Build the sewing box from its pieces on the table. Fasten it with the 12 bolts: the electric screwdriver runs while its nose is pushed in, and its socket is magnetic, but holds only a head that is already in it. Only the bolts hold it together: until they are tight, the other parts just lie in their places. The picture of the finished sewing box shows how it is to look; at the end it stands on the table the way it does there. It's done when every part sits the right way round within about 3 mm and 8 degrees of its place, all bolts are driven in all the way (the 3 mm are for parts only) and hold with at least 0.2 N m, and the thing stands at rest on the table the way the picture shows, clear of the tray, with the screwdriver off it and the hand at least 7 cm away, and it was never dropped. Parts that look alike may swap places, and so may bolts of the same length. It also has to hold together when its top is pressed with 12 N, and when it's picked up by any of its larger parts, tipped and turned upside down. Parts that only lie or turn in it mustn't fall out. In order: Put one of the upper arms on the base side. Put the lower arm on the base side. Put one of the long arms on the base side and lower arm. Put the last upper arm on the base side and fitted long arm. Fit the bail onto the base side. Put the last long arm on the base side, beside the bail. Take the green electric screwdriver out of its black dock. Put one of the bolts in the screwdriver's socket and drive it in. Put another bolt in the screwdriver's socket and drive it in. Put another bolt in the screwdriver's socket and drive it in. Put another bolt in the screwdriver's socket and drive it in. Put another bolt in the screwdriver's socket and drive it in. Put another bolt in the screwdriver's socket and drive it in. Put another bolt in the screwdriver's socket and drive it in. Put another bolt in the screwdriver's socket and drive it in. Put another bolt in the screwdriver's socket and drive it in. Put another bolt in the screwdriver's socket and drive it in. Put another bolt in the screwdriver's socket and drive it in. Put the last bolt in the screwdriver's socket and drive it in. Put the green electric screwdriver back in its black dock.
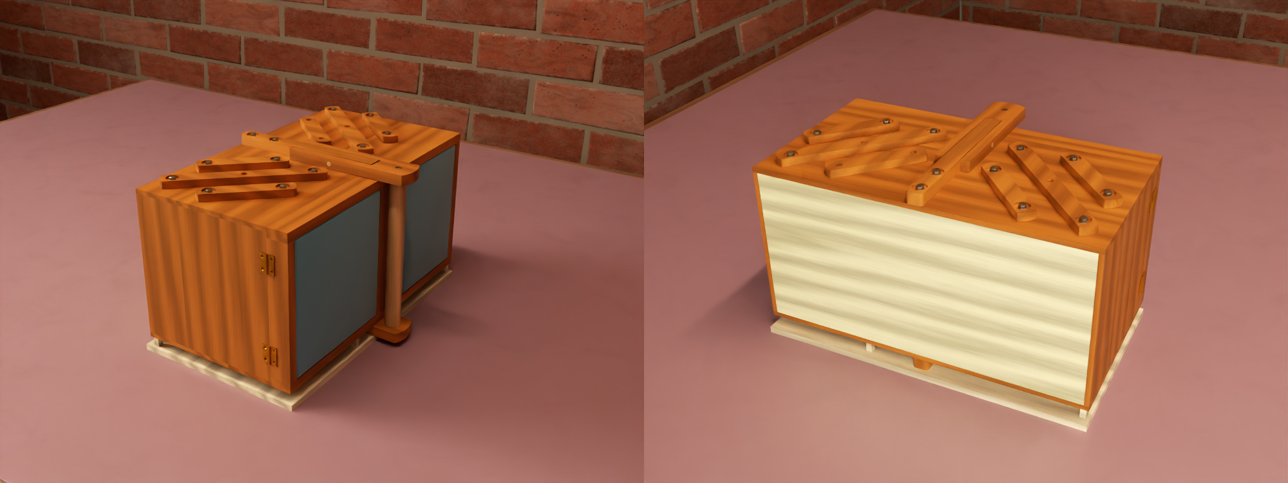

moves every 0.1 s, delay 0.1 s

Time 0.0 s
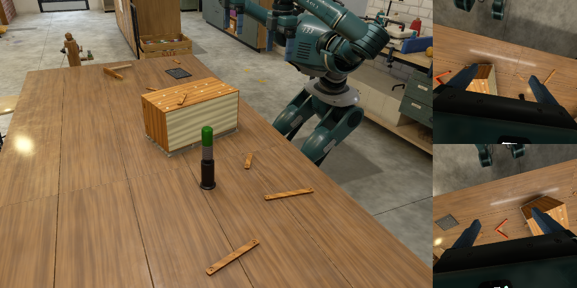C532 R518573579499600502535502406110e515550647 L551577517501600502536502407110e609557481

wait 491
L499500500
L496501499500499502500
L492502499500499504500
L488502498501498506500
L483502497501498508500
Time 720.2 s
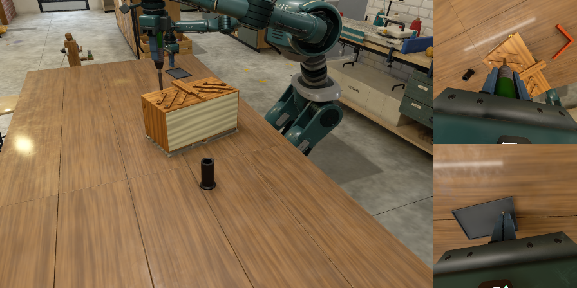C532 R437645686501600498447502585002e514587686 L455573495498600499524502597031e526537481

R516482460487491500500 L512492543
R517479455484489501500 L513491544
R519478453481487502500 L514490543
R520478453479486503500 L515491542
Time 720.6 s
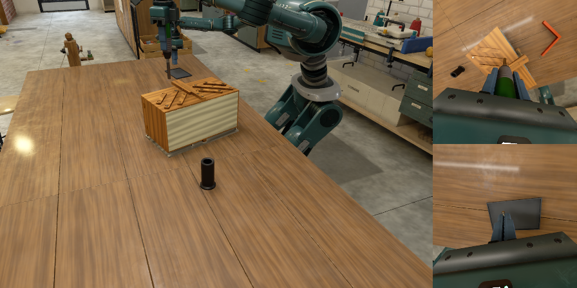C532 R444636669501598481436515576002e519589690 L460569514497600499524502597031e526535484

R521477454477486505500 L514492542
R521476454476485506500e514514504 L513491542
R521476453476485508500 L513491543
R521475453475486509500 L513491544
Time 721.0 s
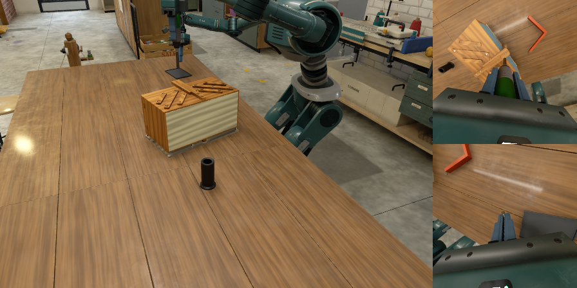C532 R453626648502587451421531552002e525593694 L466566532498600499524502597031e523532489

R521475453475487510500 L512492544e493489522
R522475453475487511500 L512492544
R521475453475489513500 L513492543
R520475454476491513500 L513491542
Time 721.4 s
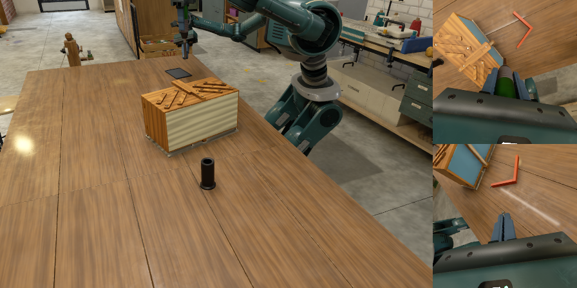C532 R463615627503565424408532523002e531600693 L471562551498600499524502597031e520528499

R521475455477492513500e511527484 L513490542
R521474457479493513500 L513490543
R520474458481495512500 L513491542
R519475460483497511500 L512492540
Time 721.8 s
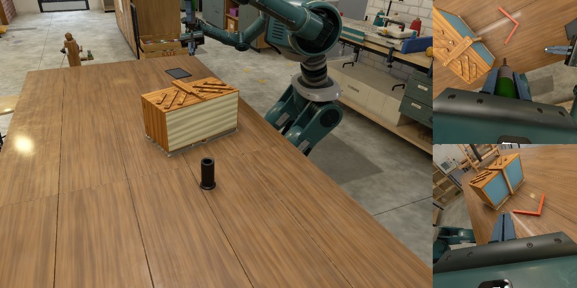C532 R472603607504536407401516503002e536611688 L477559570498600499524502597031e517524511

R516479465486498509500 L510493534
R513483471490498506500 L508494527
R510489479493499504500 L505496518
R506494488 L503498511
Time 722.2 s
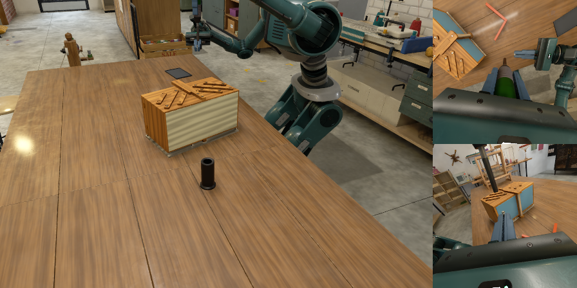C532 R479593591504517401400503496002e538618680 L481556585498600499524502597031e517522523

R503498495499500501500
L501499501
R500500499
hold
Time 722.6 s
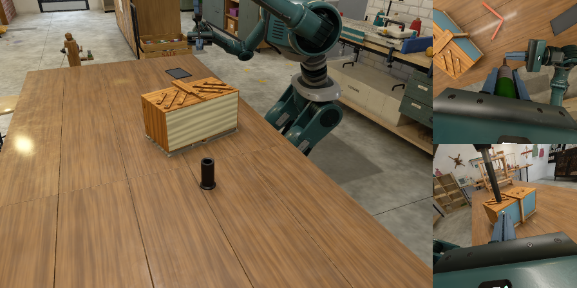C532 R481591588504513401400500496002e539620678 L482555588498600499524502597031e517521526

R500500500
hold
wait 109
L500501500
L499504501
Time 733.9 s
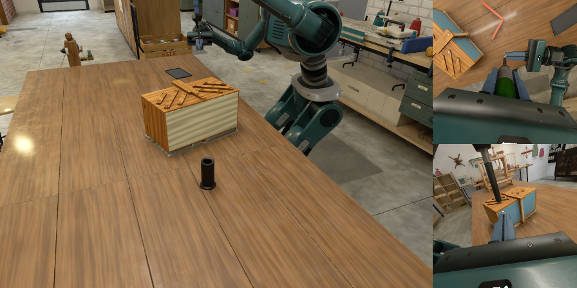C532 R481591588504514401400500496002e539620678 L482555588498600499524502597031e517521526

L498508502
L499511502
L500511502
L499507500
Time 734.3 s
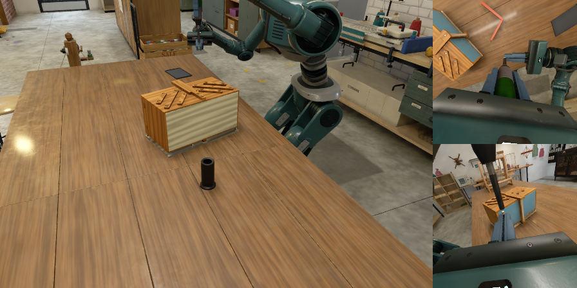C532 R481591588504514401400500496002e539620678 L481560589497600499524502597031e516523526

L499505500
L500505500
R500498500499500500500 L500506500
L501506500
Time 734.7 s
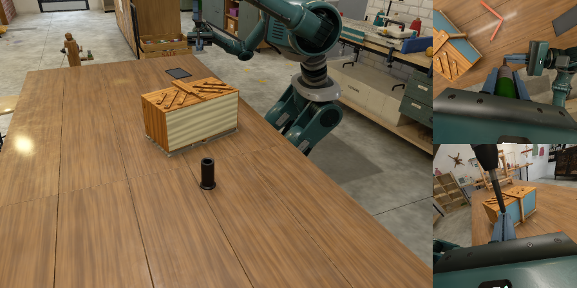C532 R481592588504514401400501496002e539620678 L481562589497600499524502597031e515524525

L501506500
hold
L500505499
hold
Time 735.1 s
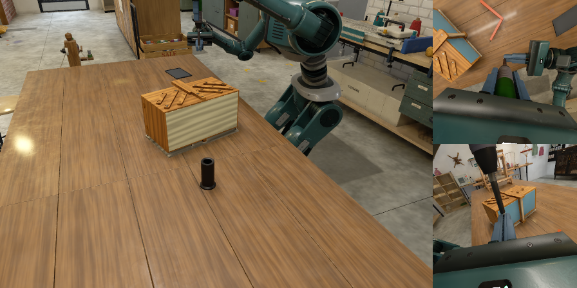C532 R481592588503515401400501497002e539619678 L481562589498600499524501597031e515524525

hold
L500504500
L500503500
L500500500
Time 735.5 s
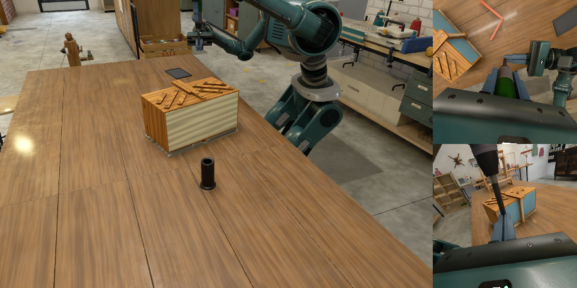C532 R481592588503514401400501497002e539620678 L481563589498600499524502597031e515525525

L500498501
hold
hold
hold
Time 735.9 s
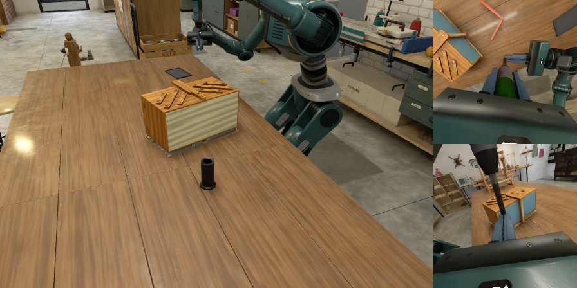C532 R481591588503513401400500497001e539620678 L481562589498600499524502597031e515524525

hold
hold
hold
hold
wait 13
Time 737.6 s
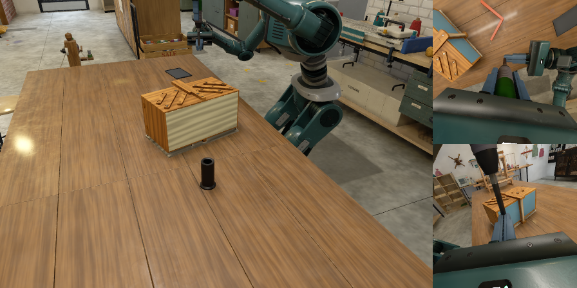C532 R481591588504514401400501496001e539620678 L481562589498600499524502597031e515524525

hold
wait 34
R501499500500500500514
R501499500500500500507
L500501500
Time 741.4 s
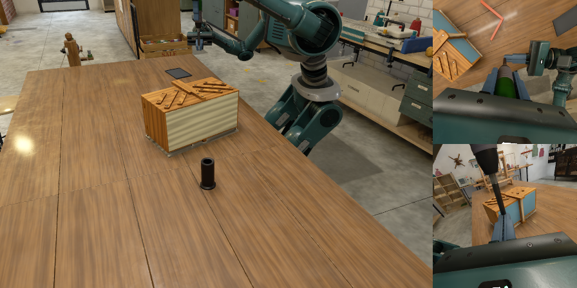C532 R481591588504514401400501496004e539620678 L481562589498600499524502597031e515524525

hold
R500500500499500500505 L500500500
R500502499 L500497500
R500504499 L500492500
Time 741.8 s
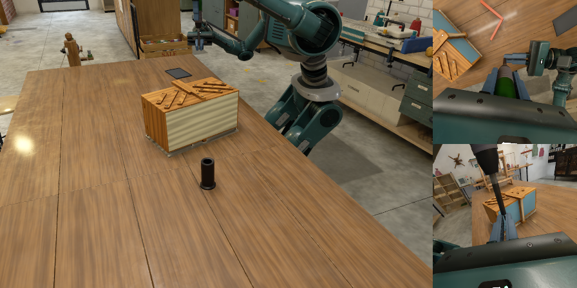C532 R481591588504514401400501496007e539620678 L481562589498600499524502597031e515524525

R499507500 L500484500
R499506503 L500479500
R500504508 L498480493
R500502513 L496485484
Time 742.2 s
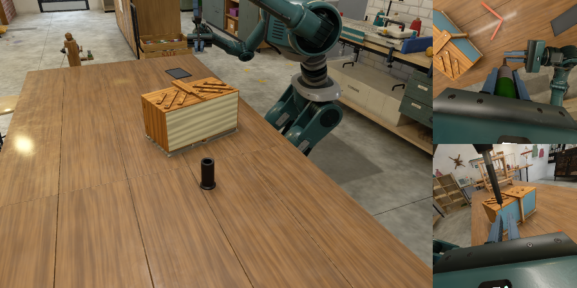C532 R481593588504513401400501496011e540620678 L481557589498600499524502597031e516522526

R498503517501500500505 L492494473
R497507516502499501500 L490501466e503500473
R496511506505499506500 L488505460e506497470
R496514493509498511500 L488506458
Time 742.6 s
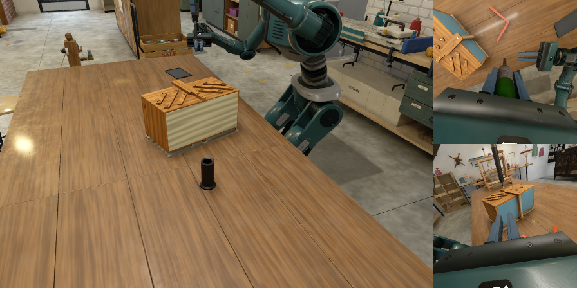C532 R480595595504514401400500496011e542619681 L478554578497600499524502597031e517521519

R496517485515496517505 L490506459e506502470
R496520483520493521500 L490507460
R497520484522491523497 L490506461
R497520485523489523500e473487491 L489506461
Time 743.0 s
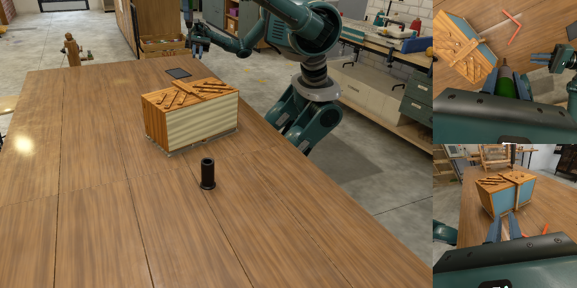C532 R478603590504536407403478487016e535616680 L473557560497600499524501597031e520522506

R496519486523487523500 L489506461
R496518487523485521500 L488506460
R497517488524483519500 L488506460
R497516489523481518500 L488506459
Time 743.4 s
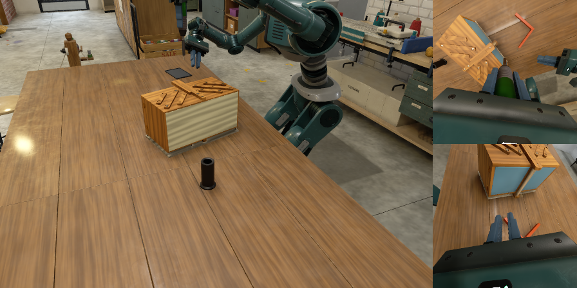C532 R477612583503566425420456458013e523610675 L468560543498600499524501597031e523526495

R497515490523480516500 L488506459
R497515490523479514500 L487505460
R496515489523477513500 L488505461
R496515488523476511500 L489506461
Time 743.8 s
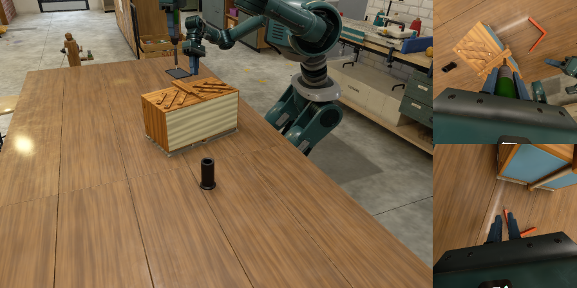C532 R476619578502589454450461423013e511601666 L463563525498600499524501597031e525529488

R497515486523476508500 L488506460e504503492
R497515486522477506500 L487505460
R496515487518480504500 L487504461
R496514488514485502500e491483471 L489504462
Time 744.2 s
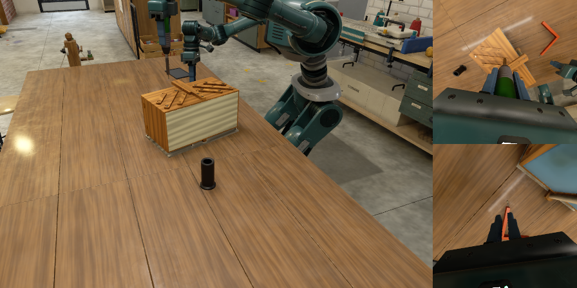C532 R475627573501599488487488402013e502592650 L458566507498600499524501597031e526532485

R497514490508491501500 L491504465
R498515491503496500500 L493506470
R499521493 L494510478
R499524495 L495512485
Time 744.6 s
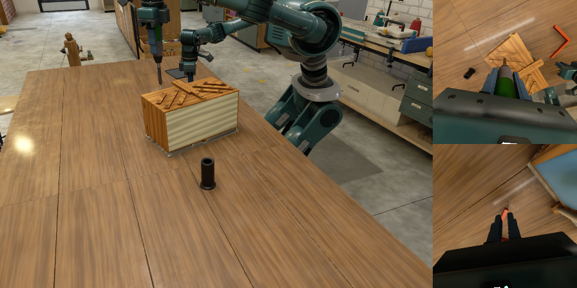C532 R474635568500600502503502400013e500589639 L453569491498600499524501597031e526535484

R500520497 L497511492
R500514498 L499508498
R500507500
L500500500
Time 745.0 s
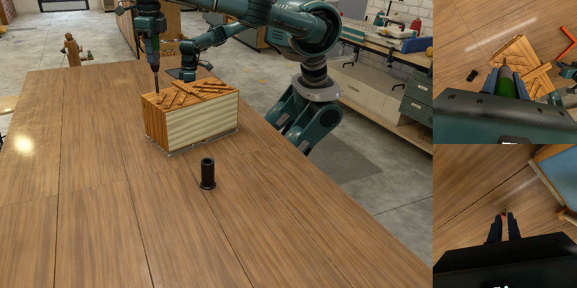C532 R474642567500600502502502400013e501591638 L452573488498600499524502597031e525537483

hold
hold
hold
hold
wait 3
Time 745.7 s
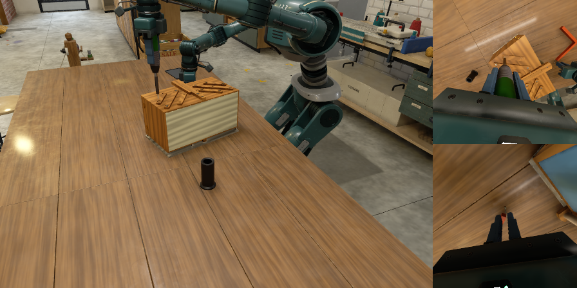C532 R474643567500600502502502400013e501591638 L452574488498600499524502597031e525537483

hold
hold
hold
hold
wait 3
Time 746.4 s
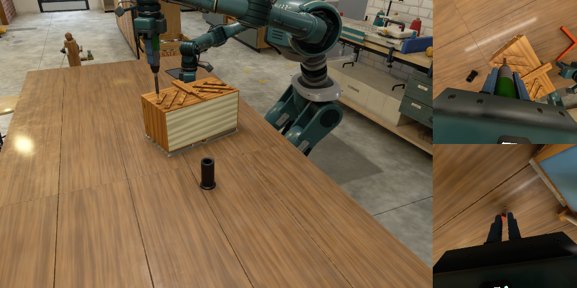C532 R474643567500600502502502400013e501591638 L452574488498600499524502597031e525537483

L501501501
L501503501
L501504500
L501504500
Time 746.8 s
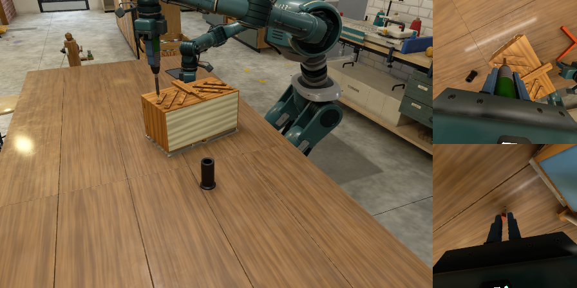C532 R474643567500600502502502400013e501591638 L452575488498600499524502597031e526537483

L501505500
L500505500
L500504500
L501504500
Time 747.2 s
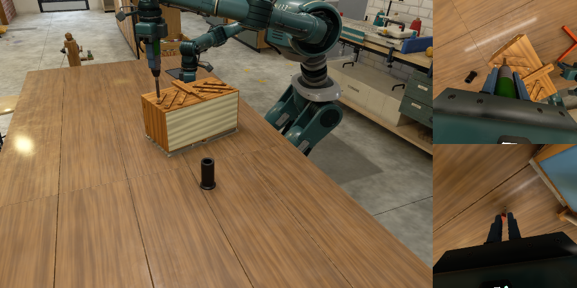C532 R474643567500600502502502400013e501591638 L452577488498600499524502597031e526538481

L501504500
L500504500
L500504501
L500504501
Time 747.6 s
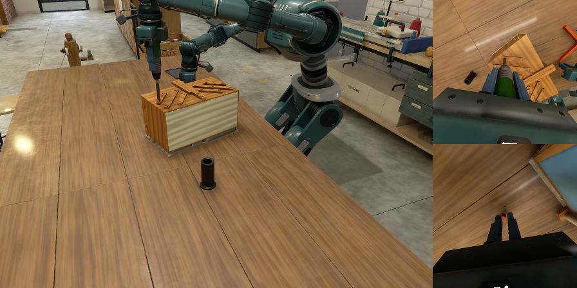C532 R474643567500600502502502400013e501591638 L453579488498600499524502597031e526539481

L500499500
hold
hold
hold
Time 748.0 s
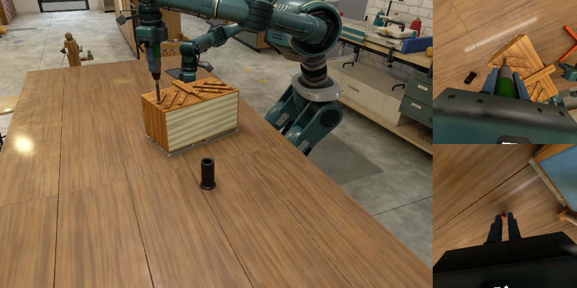C532 R474643567500600502502502400013e501591638 L453579488498600499524502597031e526539481

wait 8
L500500501
L500502501
L500505501
L500507500
L500507500
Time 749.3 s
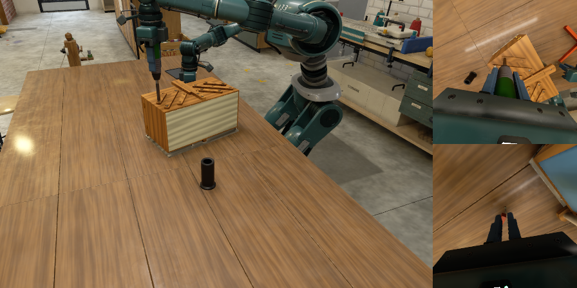C532 R474643567500600502502502400013e501591638 L453580488497600498524502597031e526539481

L500507500
hold
hold
hold
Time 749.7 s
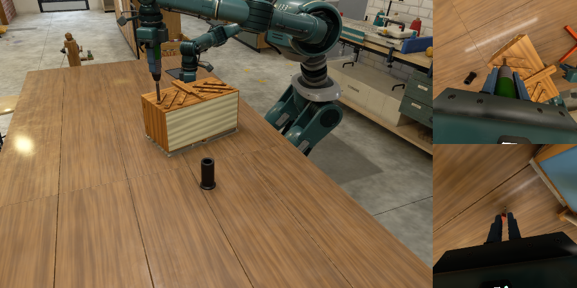C532 R474643567500600502502502400013e501591638 L453580488497600498524502597031e526540480

hold
hold
L500506500e499508498
L500507500
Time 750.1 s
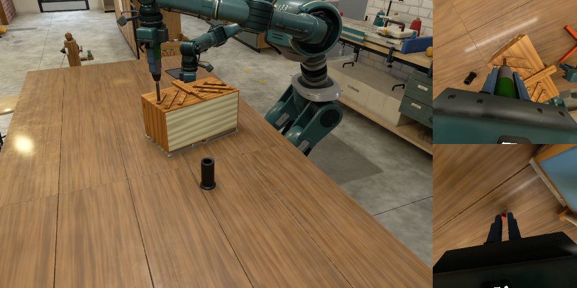C532 R474643567500600502502502400013e501591638 L453580488497600498524502597031e526540480

hold
L500507500
hold
L500508500
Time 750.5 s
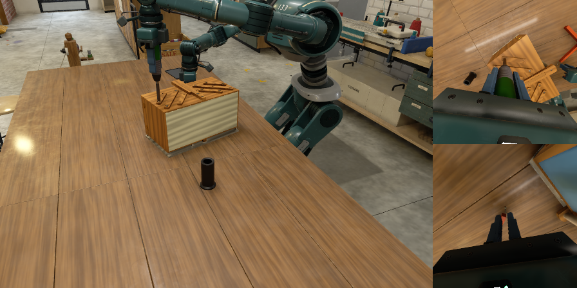C532 R474643567500600502502502400013e501591638 L453581488497600498524503597031e526541480

hold
hold
hold
L499508500
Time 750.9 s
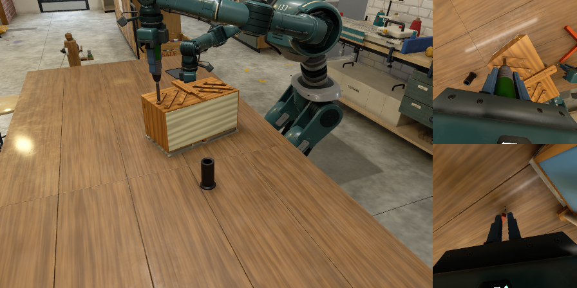C532 R474643567500600502502502400013e501591638 L453581488497600498524503597031e526541480

hold
hold
L500508500
hold
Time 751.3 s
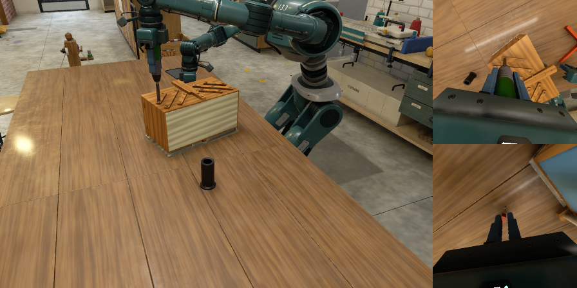C532 R474643567500600502502502400013e501591638 L453581488497600498524502597031e526541480

hold
hold
L499508500
hold
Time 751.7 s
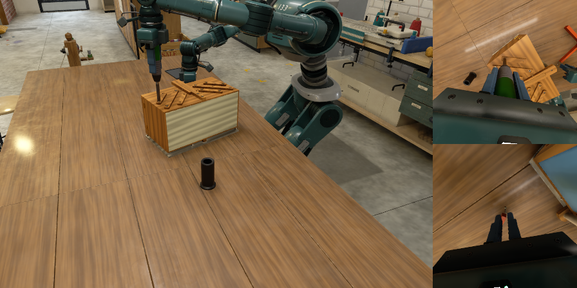C532 R474643567500600502502502400013e501591638 L453581488497600498524502597031e526541480

hold
L500508500
hold
hold
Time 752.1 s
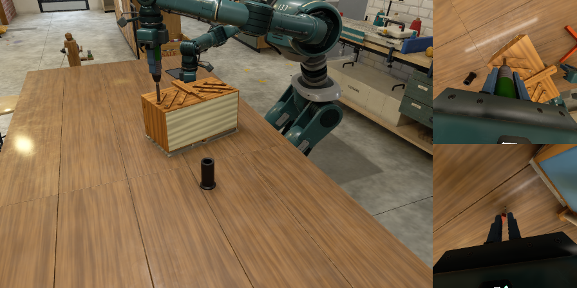C532 R474643567500600502502502400013e501591638 L453581488497600498524503597031e526541480

L499508500
hold
L500509500
hold
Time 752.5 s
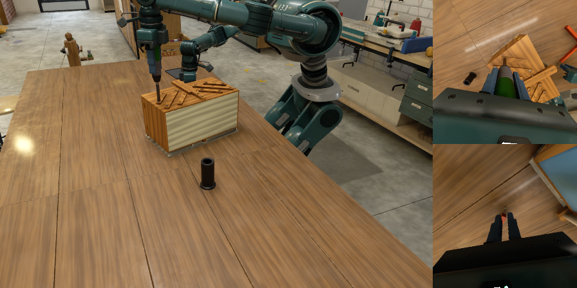C532 R474643567500600502502502400013e501591638 L453581488497600498524502597031e526541480

hold
hold
hold
hold
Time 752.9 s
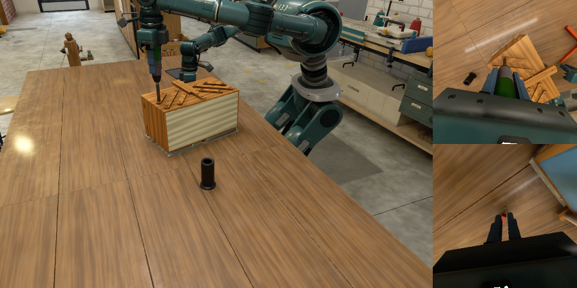C532 R474643567500600502502502400013e501591638 L453581488497600498524503597031e526542480

hold
hold
hold
hold
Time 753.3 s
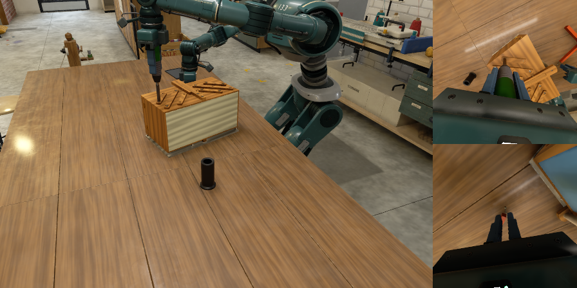C532 R474643567500600502502502400013e501591638 L453581488497600498524502597031e526542480

L499509500
hold
hold
hold
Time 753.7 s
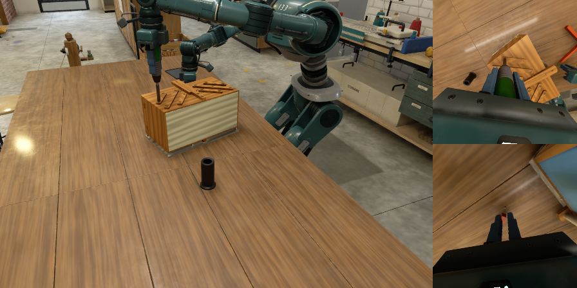C532 R474643567500600502502502400013e501591638 L453582488497600498524502597031e526542480

hold
hold
hold
hold
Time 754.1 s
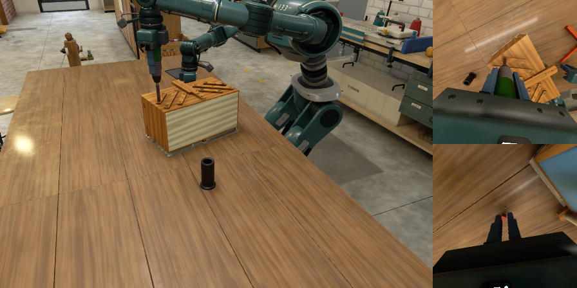C532 R474643567500600502502502400013e501591638 L453582488497600498524502597031e526542480

hold
L500509500
hold
hold
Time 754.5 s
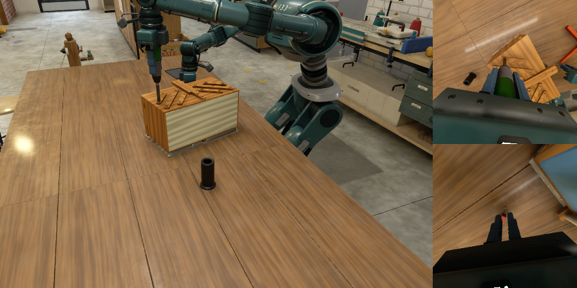C532 R474643567500600502502502400013e501591638 L453582488497600498524503597031e526542480

hold
hold
hold
hold
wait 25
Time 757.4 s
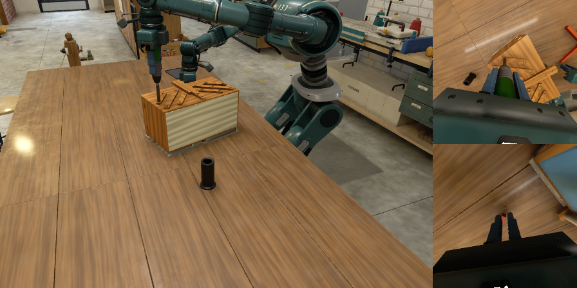C532 R474643567500600502502502400013e501591638 L453582488497600498524503597031e526542480

hold
hold
hold
hold
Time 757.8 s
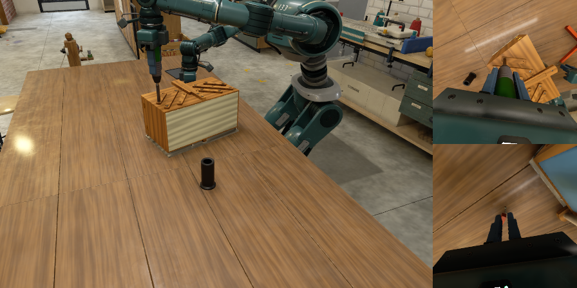C532 R474643567500600502502502400013e501591638 L453582488497600498524503597031e526542480

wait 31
R500502499500501500500 L499507500
R502504499500503500500 L499503500
R505507498500505500500 L500498500
R507510499500507500500 L500494500
R506512499500507500500 L500489500
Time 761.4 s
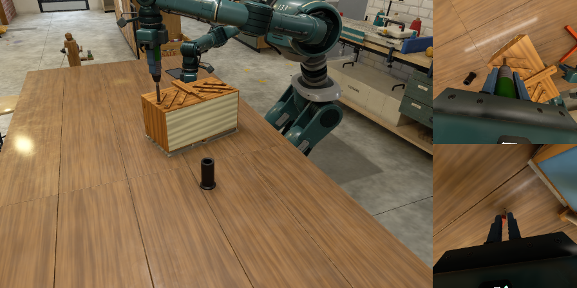C532 R475645567500600502497502400013e502593638 L453581488498600498524502597031e526541480

R503512499 L500481500
R502511500 L500480501
R500510500 L500486500
R499507500 L500492500
